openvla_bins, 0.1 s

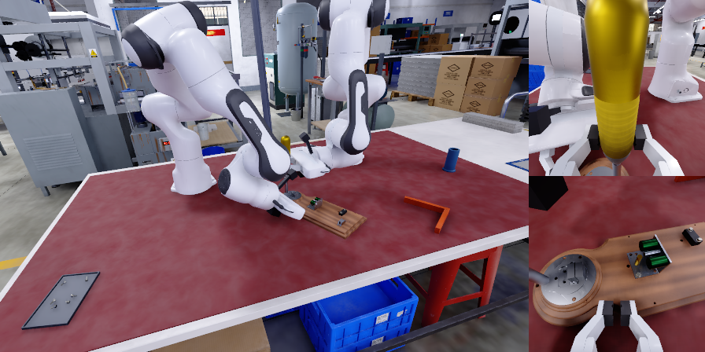R 95 96 903, 73 29 61, 51 35 -78, 7. L 79 -40 940, -96 16 -23, -27 -41 87, 33. Camera 519, -6 -90 -44

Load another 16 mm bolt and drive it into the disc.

128 128 128 128 128 128 28 128 128 128 128 128 128 0
